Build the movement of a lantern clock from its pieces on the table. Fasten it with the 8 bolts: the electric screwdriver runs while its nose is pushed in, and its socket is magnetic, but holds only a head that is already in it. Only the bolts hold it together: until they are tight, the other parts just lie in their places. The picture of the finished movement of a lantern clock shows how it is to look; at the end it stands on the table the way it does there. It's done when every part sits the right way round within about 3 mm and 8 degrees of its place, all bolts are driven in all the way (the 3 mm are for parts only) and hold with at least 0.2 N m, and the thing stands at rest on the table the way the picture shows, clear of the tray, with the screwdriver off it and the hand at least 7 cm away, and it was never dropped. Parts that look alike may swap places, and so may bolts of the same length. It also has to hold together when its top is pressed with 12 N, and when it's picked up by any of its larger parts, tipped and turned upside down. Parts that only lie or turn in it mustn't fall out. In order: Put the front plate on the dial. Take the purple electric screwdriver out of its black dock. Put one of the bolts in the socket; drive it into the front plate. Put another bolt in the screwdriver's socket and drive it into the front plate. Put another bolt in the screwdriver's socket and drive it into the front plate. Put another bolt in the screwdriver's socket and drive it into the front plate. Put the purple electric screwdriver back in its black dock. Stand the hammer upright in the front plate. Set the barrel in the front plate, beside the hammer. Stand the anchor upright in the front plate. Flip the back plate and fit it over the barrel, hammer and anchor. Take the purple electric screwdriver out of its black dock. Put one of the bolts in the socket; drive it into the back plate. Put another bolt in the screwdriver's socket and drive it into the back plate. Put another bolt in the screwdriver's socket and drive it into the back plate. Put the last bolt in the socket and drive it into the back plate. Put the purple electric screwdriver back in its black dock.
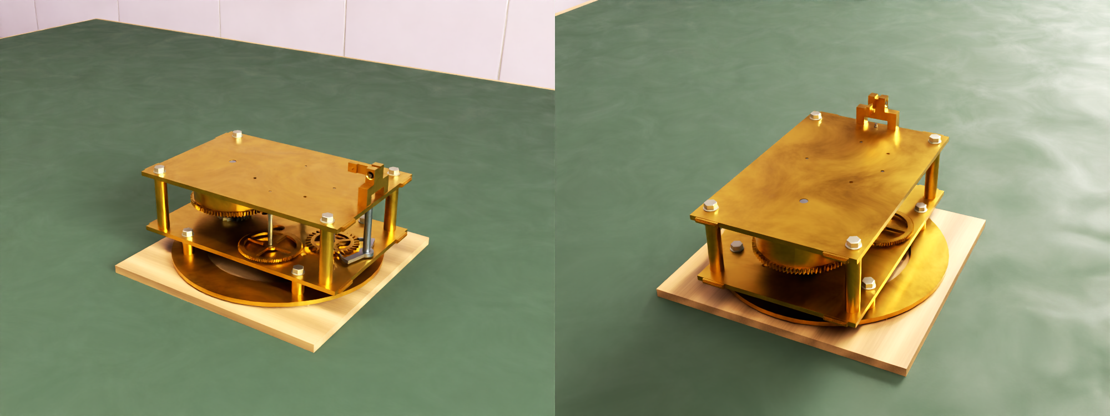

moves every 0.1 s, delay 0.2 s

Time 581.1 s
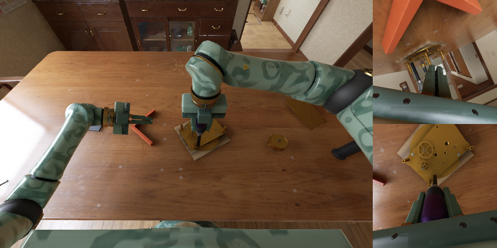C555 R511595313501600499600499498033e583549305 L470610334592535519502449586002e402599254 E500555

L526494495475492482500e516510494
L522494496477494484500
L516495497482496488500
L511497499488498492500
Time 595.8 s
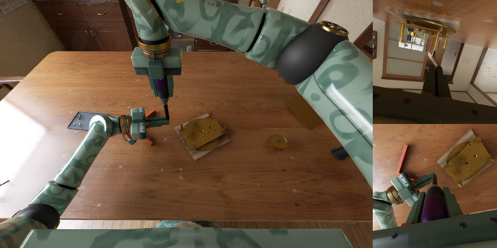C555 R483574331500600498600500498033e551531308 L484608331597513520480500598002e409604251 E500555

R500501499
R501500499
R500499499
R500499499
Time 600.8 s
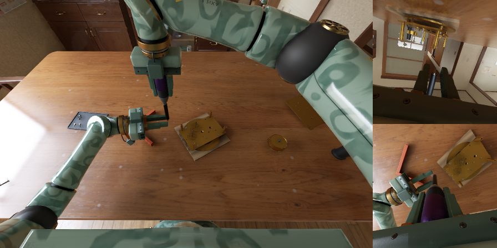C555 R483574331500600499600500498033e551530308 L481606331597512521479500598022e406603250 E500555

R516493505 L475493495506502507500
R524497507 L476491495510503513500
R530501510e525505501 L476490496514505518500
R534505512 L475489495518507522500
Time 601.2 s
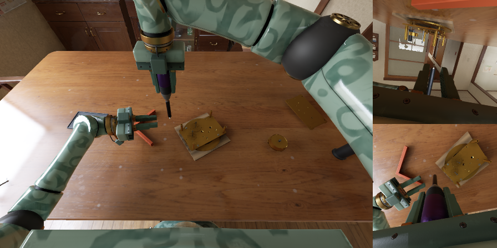C555 R486571332500600499600500498033e554529308 L472605329597515520480494598022e401601248 E500555

R535507514 L475489495518508524500e475479506
R537508515 L476490495517509524500
R538507515 L476489495516511523500
R538506514 L475488495516514523500
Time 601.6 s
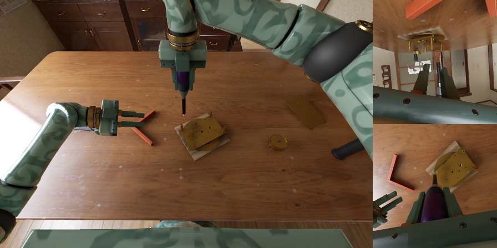C555 R502574338500600499600500498033e569532309 L460600327588543519497464593022e388590250 E500555

R534509512 L474488495516516524538
R527513509 L474487495515517524500
R519519506 L474487495513517523500e487475514
R512523504 L474487495511518522500
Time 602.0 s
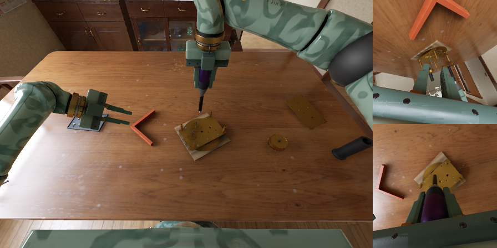C555 R517578343500600499600500498033e579533307 L449595325573567515531448579052e379578255 E500555

R506522502 L474487496509519522500
R503516501 L474487496508521522500
R501509500 L473486495507522522500
L471485495505523522500
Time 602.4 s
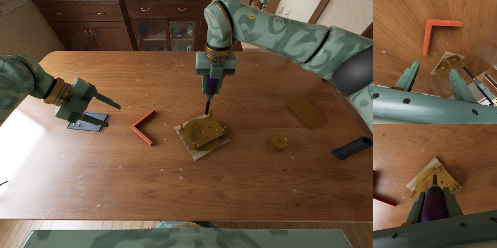C555 R521587345500600499600500498033e582539306 L438589324551585511567453558060e375567261 E500555

L470485495504524522500
L471485496502524521500
L474485496500523519500
L478486497499520517500
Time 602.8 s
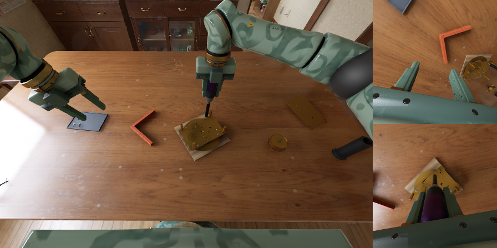C555 R521589345500600499600500498033e582539306 L426583322524597505593475527060e373557266 E500555

L484490497499515513500
L489493498499510509500e499485503
Re500503499 L494496498499506505500
hold
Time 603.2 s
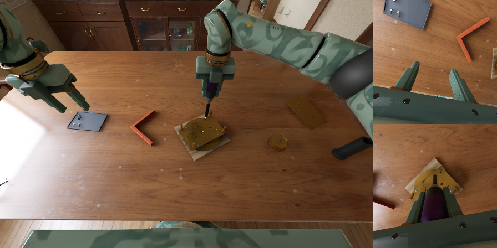C555 R521589345500600499600500498033e582539306 L418579321505600501600495503060e373551269 E500555

hold
hold
hold
hold
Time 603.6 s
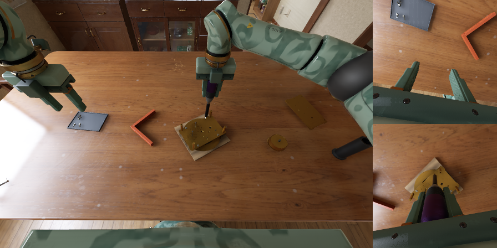C555 R521589345500600499600500498033e581540306 L417578321500600500600500497060e373548269 E500555

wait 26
R500499499
R500500499
R500501499
R501502500
R501503500
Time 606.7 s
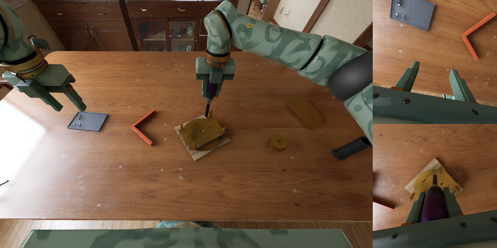C555 R521589345500600499600500498033e581540306 L417578321500600500600500497060e373548269 E500555

R500503500
R500502499
R500502499
R500502499
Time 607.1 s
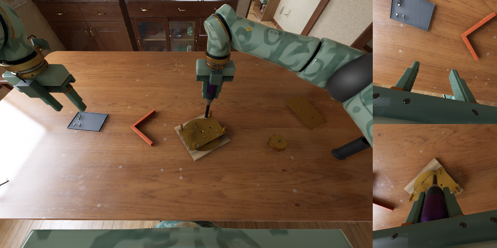C555 R521591345500600499600500498033e581541306 L417578321500600500600500497060e373548269 E500555

R500502499
R500501499
R500500499
hold
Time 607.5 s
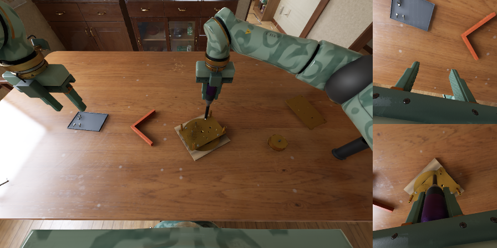C555 R521592345500600499600500498033e582542306 L417578321500600500600500497060e373548269 E500555

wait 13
R500499500
R500500500
R500501499
R500501499
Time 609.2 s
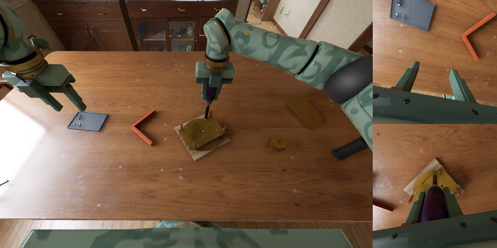C555 R521593345500600499600500498033e581543306 L417578321500600500600500497060e373548269 E500555

R500501499
R500502499
R500503499e500497501
hold
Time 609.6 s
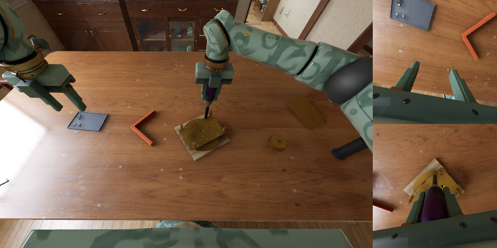C555 R521594346500600499600500498033e581543306 L417578321500600500600500497060e373549269 E500555

hold
R501503499
hold
hold
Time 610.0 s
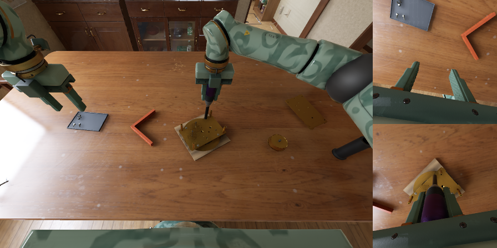C555 R521594345500600499600500498033e581542306 L417578321500600500600500497060e373548269 E500555

R500503499
R500504499
hold
R501504499
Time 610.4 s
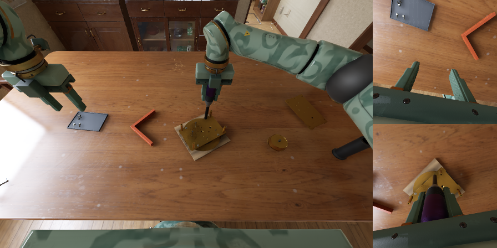C555 R521594345500600499600500498033e582542306 L417578321500600500600500497060e373548269 E500555

hold
hold
R500504499
hold
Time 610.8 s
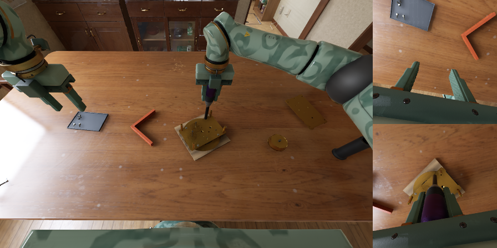C555 R521594345500600499600500498033e582542306 L417578321500600500600500497060e373548269 E500555

hold
R500504500
hold
R501504499
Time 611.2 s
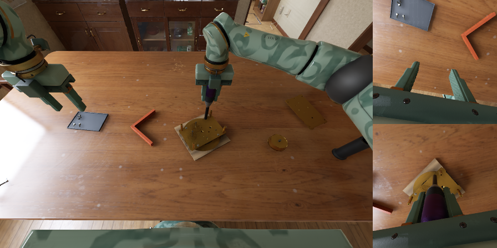C555 R521594345500600499600500498033e582542306 L417578321500600500600500497060e373548269 E500555

R501504499
hold
R500504500
hold
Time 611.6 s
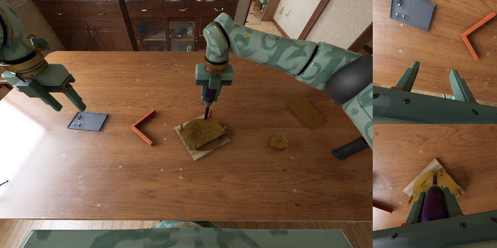C555 R521595345500600499600500498033e582542306 L417578321500600500600500497060e373548269 E500555

hold
hold
hold
hold
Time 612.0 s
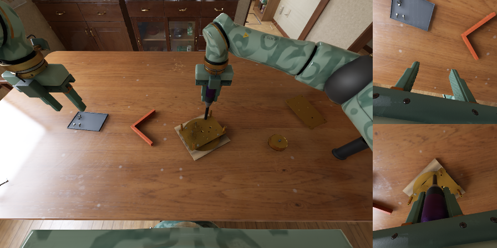C555 R521595346500600499600500498033e581542306 L417578321500600500600500497060e373548269 E500555

hold
hold
hold
hold
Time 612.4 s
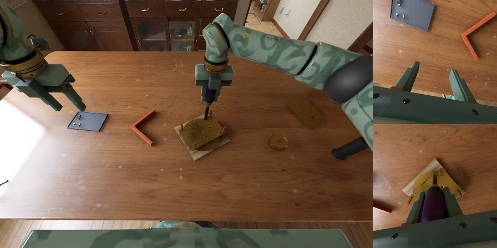C555 R521595346500600499600500499033e581542306 L417578321500600500600500497060e373548270 E500555

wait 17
R501501499
R501497499
R501493500
R500488500
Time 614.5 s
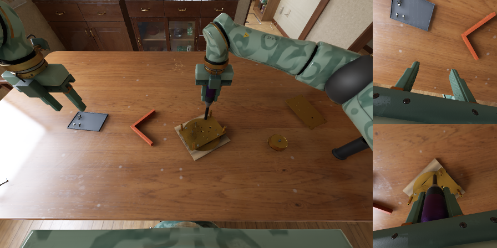C555 R521594345500600499600500498033e582542306 L417578321500600500600500497060e373548269 E500555

R500480499
R497477497
R493477495
R485480490
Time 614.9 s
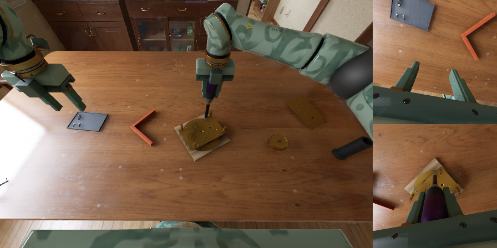C555 R521588345500600499600500498033e581538306 L417578321500600500600500497060e373548269 E500555

R477484486
R469491482
R466497481
R468503482
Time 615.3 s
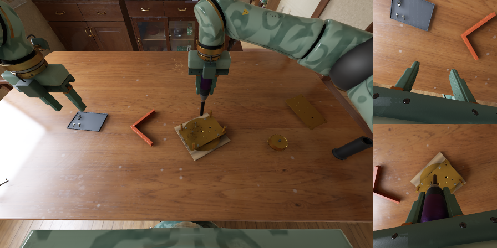C555 R512582340500600499600500498033e576534307 L417578321500600500600500497060e373548269 E500555

R474509485
R484515490
R493519494
R498516497
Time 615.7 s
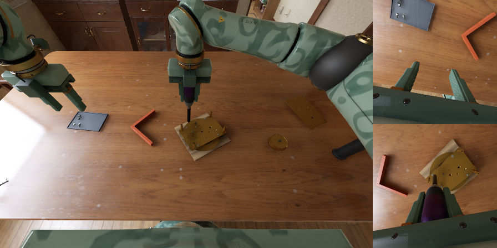C555 R501586334500600499600500498033e569537309 L417578321500600500600500497060e373548269 E500555

R500511499
hold
R500500500
hold
